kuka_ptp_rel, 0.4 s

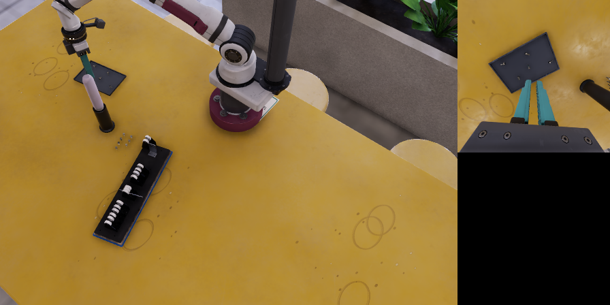R joints 68 54 73 -10 67 -70, 208 -439 814, 9 12 -99, 36 92 14, 11. Camera 673 495 1875, -41 -32 -85, -62 79 0

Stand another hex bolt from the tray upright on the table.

PTP_REL {A1 -0.86, A2 3.42, A3 -4.12, A4 -2.79, A5 -4.30, A6 -1.62}
